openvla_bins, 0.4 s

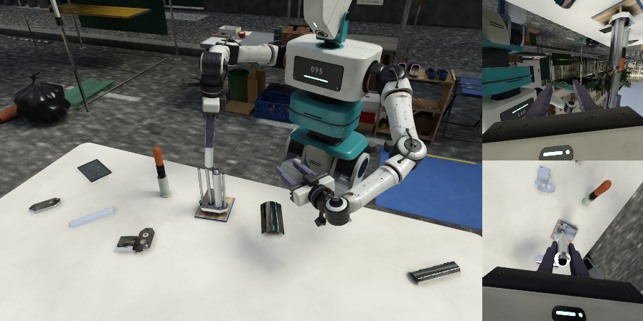R -103 -65 1074, -9 80 59, -7 -60 80, 29. L 154 24 1090, -40 -44 80, -90 35 -26, 54. Base. Camera 887, -2 -82 -58

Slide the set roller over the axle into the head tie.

148 129 123 134 112 151 0 128 128 128 128 128 128 108 128 128 128
